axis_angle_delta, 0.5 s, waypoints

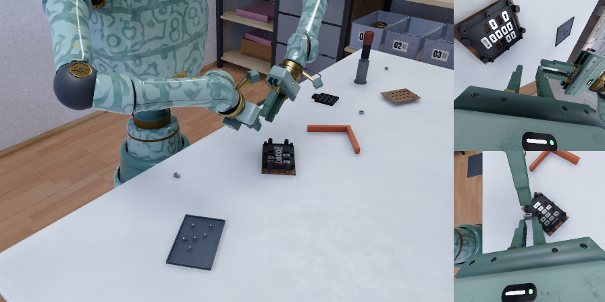R 429 0 883, -1 69 -73, 100 4 3, 13. L 429 58 889, 0 -71 -71, 0 -71 71, 28. Base. Camera 1016 -773 1446, -55 62 -55, 75 66 0

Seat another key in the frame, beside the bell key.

right position: 0.3 2.2 -1.3; rotation: 0.50 0.50 -0.71 3.4; gripper: 1.0
base: 0.0 0.0 0.0
